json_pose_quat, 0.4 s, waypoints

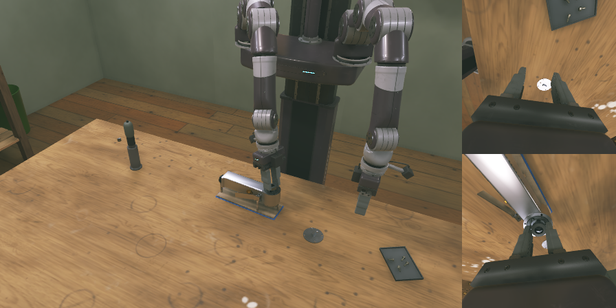R 454 80 108, 6 18 -98, -92 38 1, 29. L 450 360 135, 2 -4 -100, 100 8 2, 52. Base. Camera 1333 418 861, -72 -40 -56, -48 88 -1
{"right": {"position": [0.454, 0.080, 0.108], "rotation": [0.076, -0.552, 0.828, 0.057], "gripper": 0.029}, "left": {"position": [0.450, 0.360, 0.135], "rotation": [0.020, 0.677, 0.735, -0.008], "gripper": 0.052}, "base": [0.000, 0.000, 0.000]}

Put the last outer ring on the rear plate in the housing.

{"right": {"position": [0.455, 0.080, 0.104], "rotation": [0.082, -0.552, 0.828, 0.062], "gripper": 0.000}, "left": {"rotation": [0.020, 0.677, 0.735, -0.007]}}
